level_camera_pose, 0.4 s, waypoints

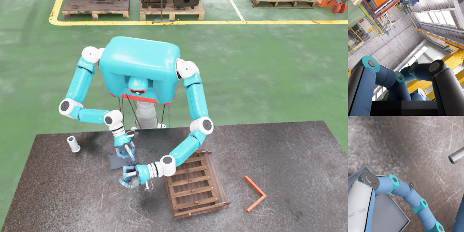R -184 1013 588, 34 74 -58, -84 -4 -55, 0, tips 0 -4 111, 88 0 114, 0 4 111, -88 0 115. L -186 897 409, -94 0 -35, 34 19 -92, 0, tips 0 0 114, 6 0 77, 0 -10 76, -8 0 77. Base. Camera 1105, 3 76 65, 100 -4 0
R454753397534574442416496445000t500500500i500500500m500500500r500500500 L453724352406500465534519408000t500500500i500500500m500500500r500500500 B500500500

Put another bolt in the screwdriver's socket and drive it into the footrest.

R455753396534574442416497446000t500503497i498500501m500494496r501500502 L453724352406501465535519408000t502500500i515499440m503488440r486497441
